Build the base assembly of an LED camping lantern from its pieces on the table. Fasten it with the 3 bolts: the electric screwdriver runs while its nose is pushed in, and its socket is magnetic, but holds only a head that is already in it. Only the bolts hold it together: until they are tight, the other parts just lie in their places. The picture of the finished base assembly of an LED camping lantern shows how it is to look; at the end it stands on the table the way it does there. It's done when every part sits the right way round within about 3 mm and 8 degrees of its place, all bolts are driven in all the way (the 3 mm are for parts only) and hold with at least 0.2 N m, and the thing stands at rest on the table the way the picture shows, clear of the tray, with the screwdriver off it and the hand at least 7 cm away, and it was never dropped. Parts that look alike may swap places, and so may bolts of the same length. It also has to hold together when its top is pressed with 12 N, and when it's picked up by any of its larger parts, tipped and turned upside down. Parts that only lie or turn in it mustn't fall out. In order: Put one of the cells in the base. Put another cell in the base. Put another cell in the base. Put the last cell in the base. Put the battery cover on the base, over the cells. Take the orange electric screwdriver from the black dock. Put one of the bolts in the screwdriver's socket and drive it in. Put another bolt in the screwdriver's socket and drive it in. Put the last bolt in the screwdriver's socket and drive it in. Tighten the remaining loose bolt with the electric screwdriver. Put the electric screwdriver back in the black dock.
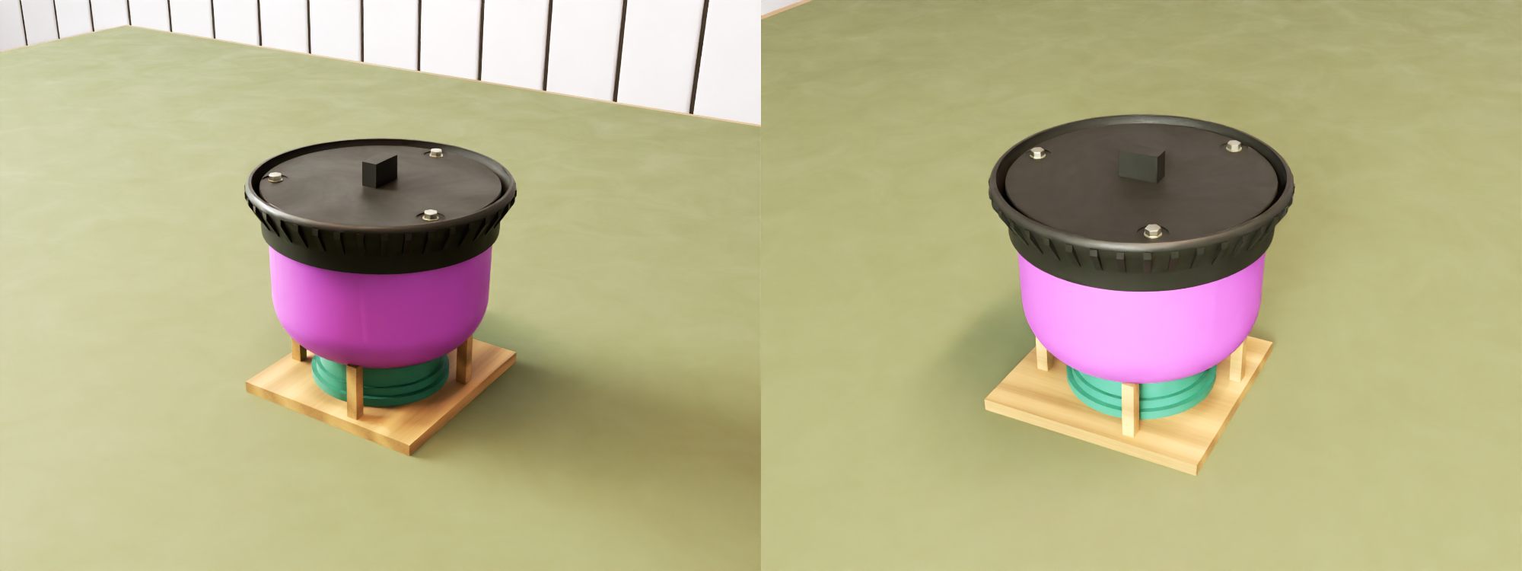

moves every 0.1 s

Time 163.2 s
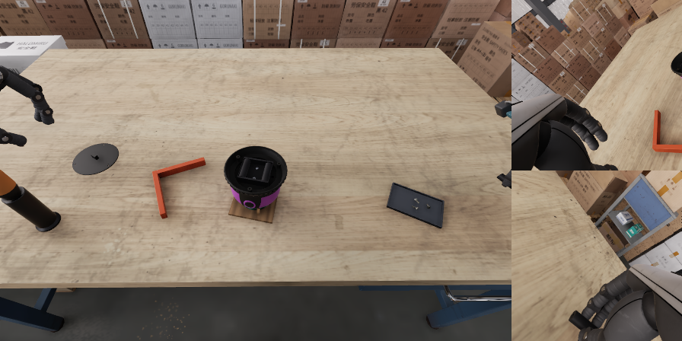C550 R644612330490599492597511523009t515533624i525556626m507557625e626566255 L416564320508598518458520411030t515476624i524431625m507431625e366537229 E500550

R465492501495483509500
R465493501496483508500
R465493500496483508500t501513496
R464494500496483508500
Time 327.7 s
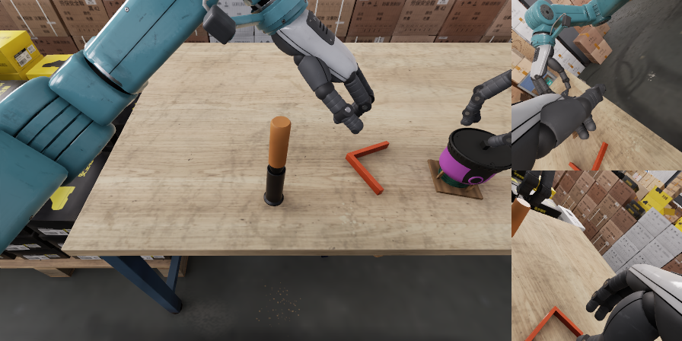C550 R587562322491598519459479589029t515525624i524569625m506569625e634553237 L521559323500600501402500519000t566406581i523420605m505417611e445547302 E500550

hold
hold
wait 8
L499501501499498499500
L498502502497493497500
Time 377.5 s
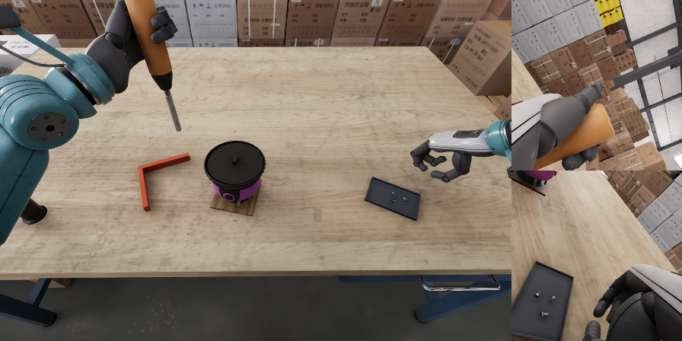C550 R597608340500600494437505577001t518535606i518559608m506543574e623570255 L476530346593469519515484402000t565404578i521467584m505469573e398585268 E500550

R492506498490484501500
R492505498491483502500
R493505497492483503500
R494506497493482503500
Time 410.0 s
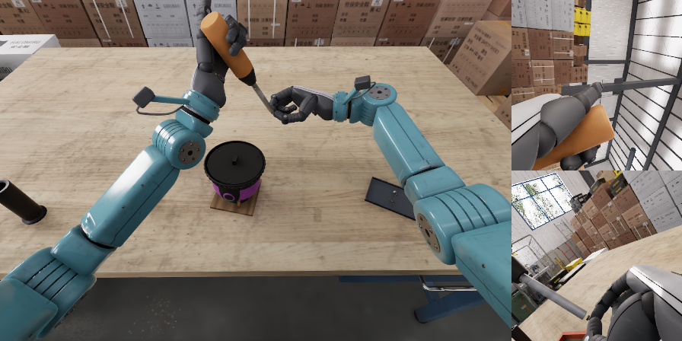C550 R509585362414522454453501588000t518539606i519551608m506545563e571576292 L498532351569428500505506400000t565404578i520470582m505471571e426594275 E500550

R499497499
R498497499
R499497499
R498496499
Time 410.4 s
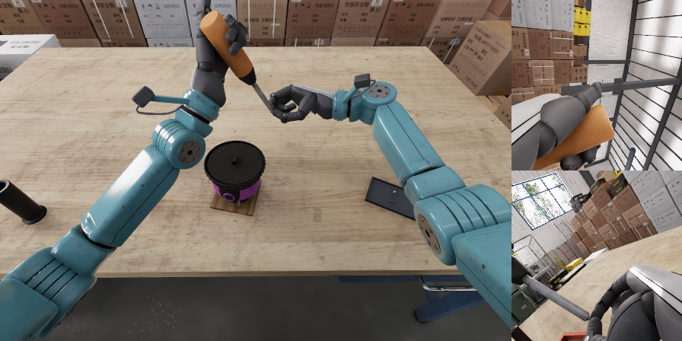C550 R508583362414522454453501588000t518539606i519551608m506545563e571576291 L498532351569428500505506400000t565404578i520470582m505471571e426594275 E500550

R498496499
R498496499 Lm500497490
R498496499
R498496499i503488491
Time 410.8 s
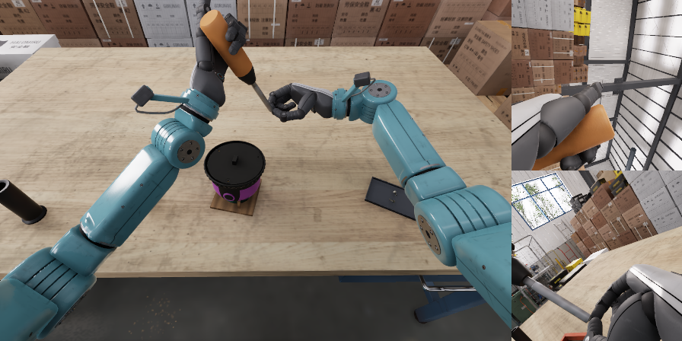C550 R508583361414522454453501588000t517539606i519552608m506545563e571576291 L498531351570428500506506400000t565404578i520470582m505472571e426594275 E500550

R498496499t502511494
R498496499
R498496499501500500500
R499496499502500499500
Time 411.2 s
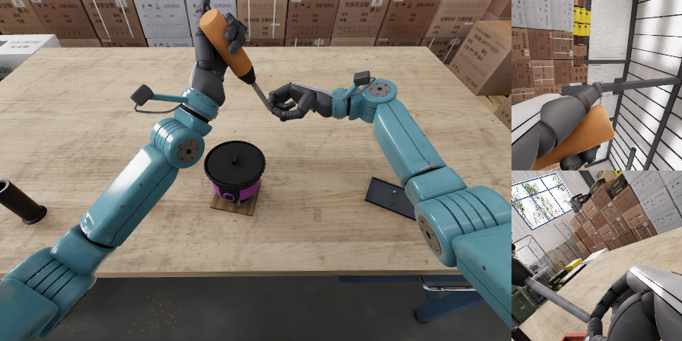C550 R508582361414523455454500589000t517539606i519552608m506545563e572577291 L498531351570428500506506400000t565404578i520470582m505472571e426594275 E500550

R499496499502500497500
R499496499502500496500
R499496500503499496500
R499496500503499496500
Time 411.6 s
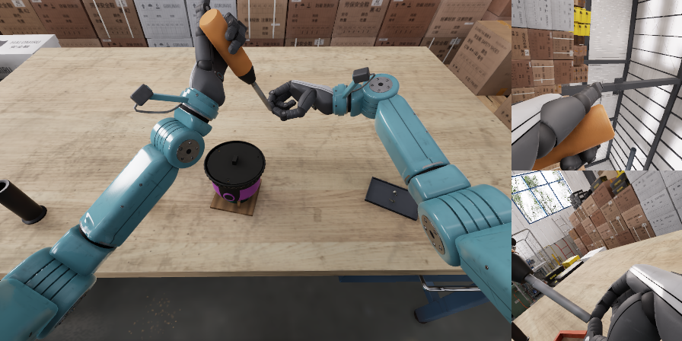C550 R508582361415529455453500588000t517539606i519552608m506545563e573576291 L498531351570428500506506400000t565404578i520470582m505472571e426594275 E500550

hold
R499497499501500499500 Li501500488
R499498499500500500500
R500499500500500501500
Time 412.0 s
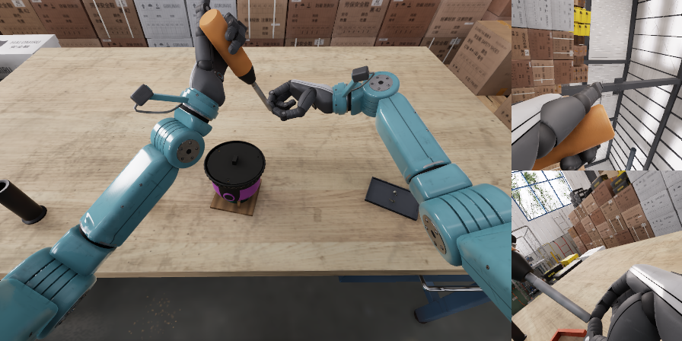C550 R508582361416531456453500589000t517539606i519551608m506545563e573576291 L498531351570428500506506400000t565404578i520470582m505472571e426594275 E500550

R500500500499500503500
R500501500498500504500
R500502500498500504500
R500502500498500504500i503488490 Lm501497490
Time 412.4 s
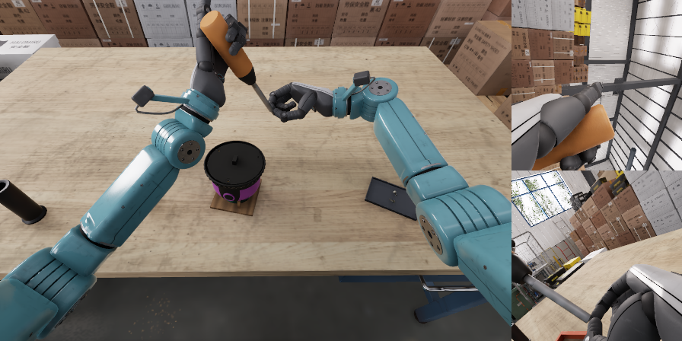C550 R508583362414525455454500589000t517539606i519551608m506545563e572576291 L498532351570428500505506400000t565404578i520470582m504472571e426594275 E500550

R500501500498500504500
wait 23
Rt502511495
hold
hold
hold
hold
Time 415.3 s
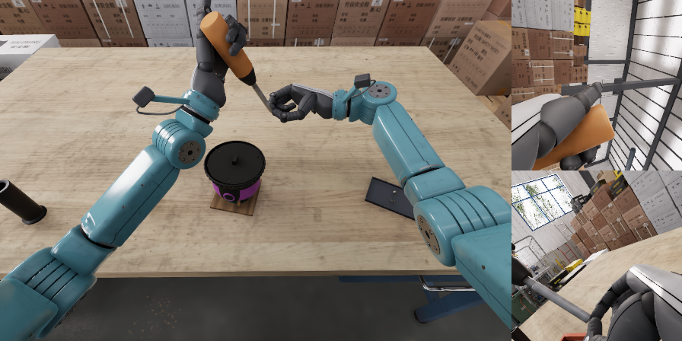C550 R508583362414522455454500589000t517539607i519551608m506545563e571577291 L498532351569428500505506400000t565404578i520470582m505472570e426594275 E500550

Ri503487490
hold
hold
hold
hold
hold
hold
hold
hold
hold
hold
hold
hold
Ri503487489
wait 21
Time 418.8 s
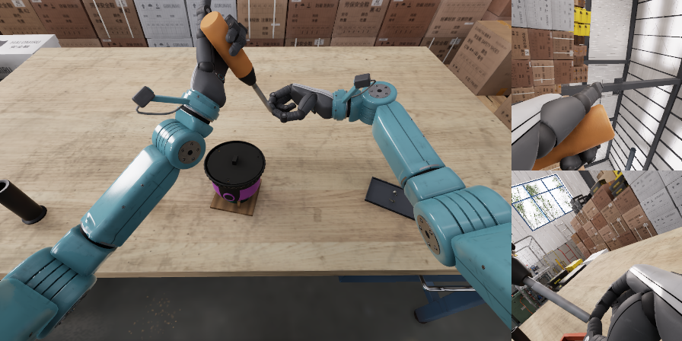C550 R508583362414522455454500589000t517539607i519551608m506545563e571577291 L498532351569428500505506400000t565404578i520470582m505472570e426594275 E500550

R500500500t502509496i503489491
R500501500t501504498i501495496
R501502500t500499500i500501500
hold
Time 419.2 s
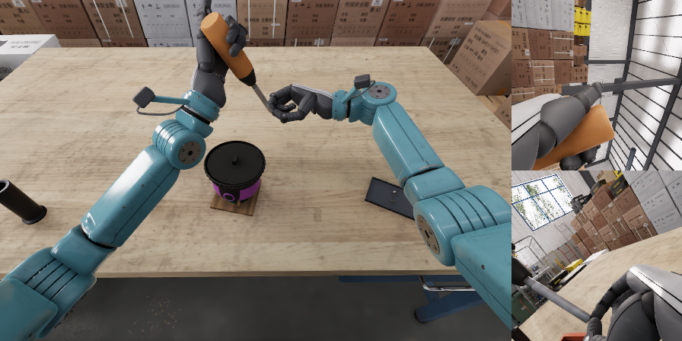C550 R508584362414522455454500589000t517539607i519552608m506545563e571577291 L498532351570428500505506400000t565404578i520470582m505472570e426594275 E500550

Rt500498500i500502500 Lm500497490
Rt500497500i500503500
Rt500493500i499508500m500498503
Rt500495500m500499506 Li501500488m501497490
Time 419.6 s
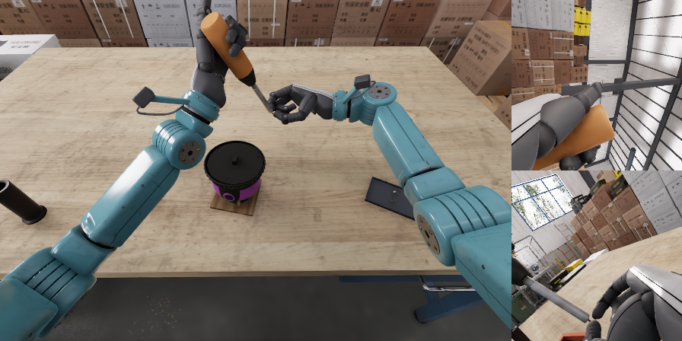C550 R508584362414522455454500589002t517534607i519558608m506544564e571577291 L498532351569428500505506400000t565404578i520470582m504472570e426594275 E500550

Rt500498500m500500507
Rm500500506
Rm500500505
Rm500499503
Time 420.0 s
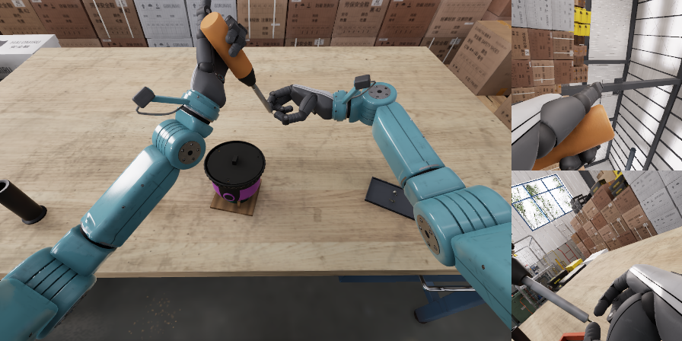C550 R508584362414522455454500589004t517533607i518561608m506543572e571577291 L498532351569428500505506400000t565404578i520471582m505472570e426594275 E500550

Rm500500502
R501502500m500500502
R503504501
R505506503
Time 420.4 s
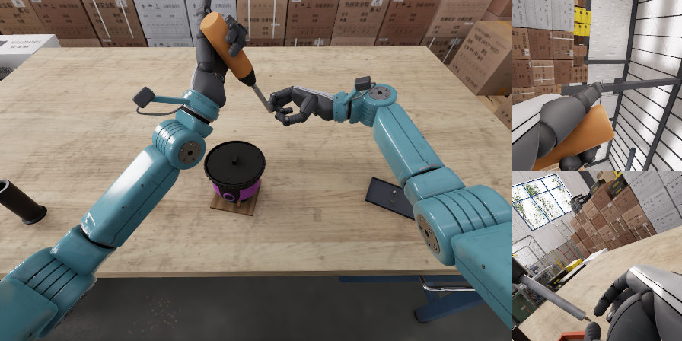C550 R509585362414522455454500589003t517533607i518561608m506543574e571576291 L498532351569428500505506400000t565404578i520471582m505472570e426594275 E500550

R508508505
R513507507
R516505508 L500499499
R511501503503499496500 L499496493499500503500
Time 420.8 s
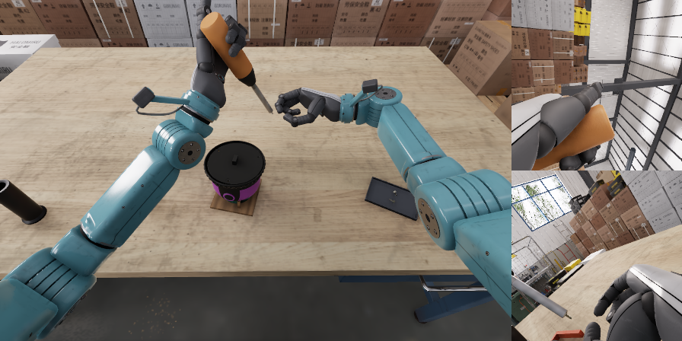C550 R515588365414522455454500589003t517534607i518561608m506543574e570571294 L498532351570428500505506400000t565404578i520471582m505472570e426594275 E500550

R503499497508498492500 L498493486497499507500
R497498493511497489500 L499494479495498510500
R496498491513497488500 L500497474493498513500
R495498490513497488500 L500501473492498515500
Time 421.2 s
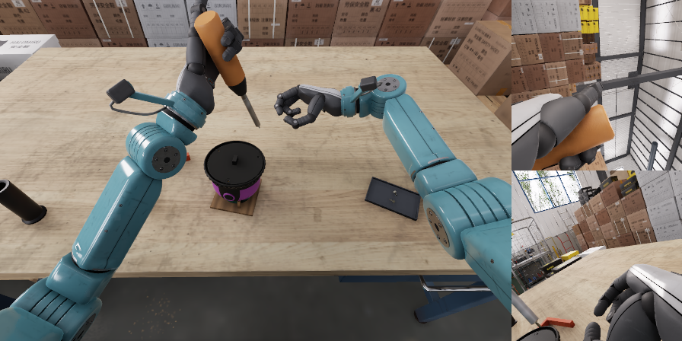C550 R514588362421543457449493586003t517534607i518561608m506543574e574574292 L498531342580440507508498400000t565404578i520471581m505472570e429600267 E500550

R495497490513496488500 L501503473492498515500
R495497490513496488500 L502506475493498515500e500507485
R496497491514496488500 L502510476493498515500m500497490e490503490
R495498490514496489500 L501513479493498514500
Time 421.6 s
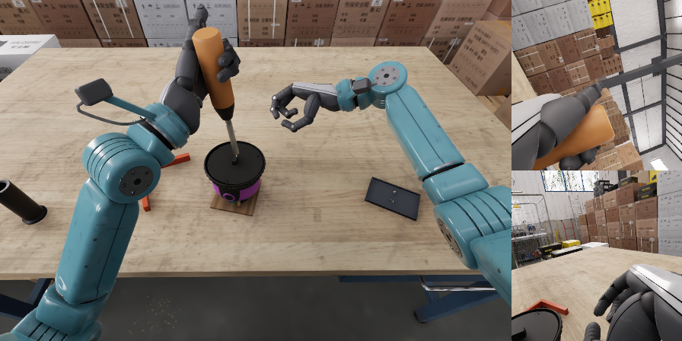C550 R512587359432564463443486581003t517534607i518561608m506543574e578576290 L499536332590460516512489401000t565404578i520471581m505472569e430605259 E500550

R495498490513496489500 L501515484494499511500
R495498490513496489500 L501514490497500507500i501500488m501497490
R495498490514496489500 L501513495499500503500
R494498489514496489500e510499497 L500508498
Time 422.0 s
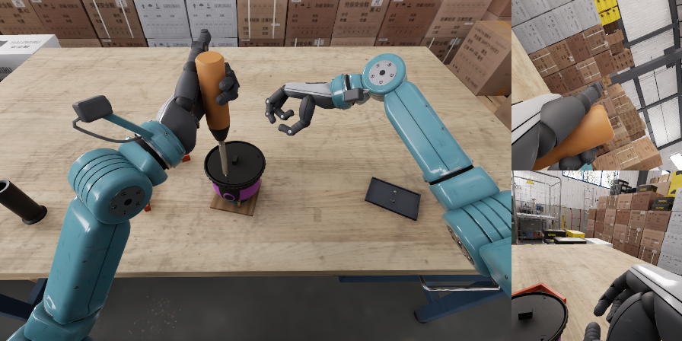C550 R511587355444578473437481575003t517534607i518561608m506543574e581577289 L499541329593468518514486402000t565404578i520471581m505473569e428606255 E500550

R495498489514495489500
R495498490514495490500
R495499490514495490500
R495499489514495490500 L500500500500500501500
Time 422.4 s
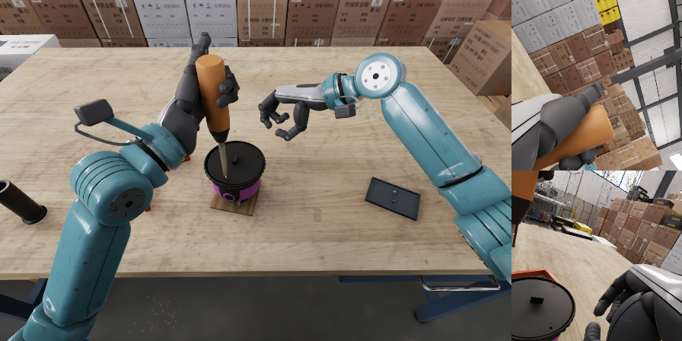C550 R509587351461591489428476565003t517534607i518561608m506543574e585576288 L499542328593468518514486402000t565404578i520471581m505473569e427606254 E500550

R494499488514494491500
R495499488515494491500
R495499488515494491500 L501499500
R495499490512495492500
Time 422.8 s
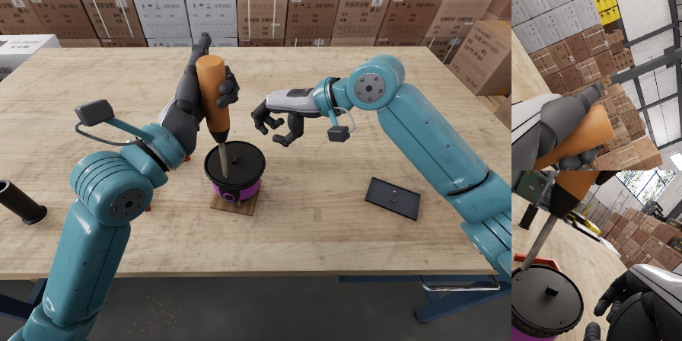C550 R508587347472596505420474554003t517534607i518561608m506543574e587577286 L499542328593468518514486402000t565404578i520471581m505473569e427606254 E500550

R496500492509496494500
R498499496506497497500
R500500498
hold
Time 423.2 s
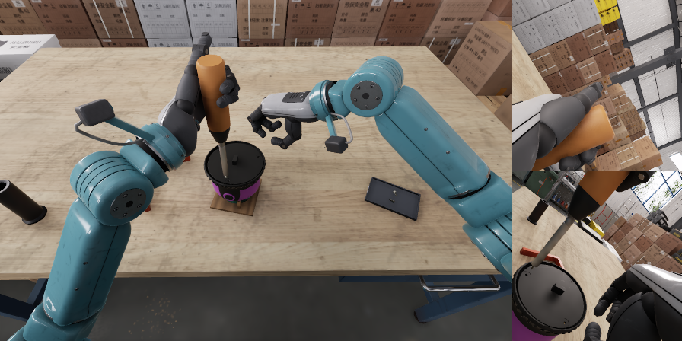C550 R507587345477596513417474548003t517534607i518561608m506543574e588577286 L499542328593468518514486402000t565404578i520471581m505473569e427606254 E500550

hold
hold
hold
hold
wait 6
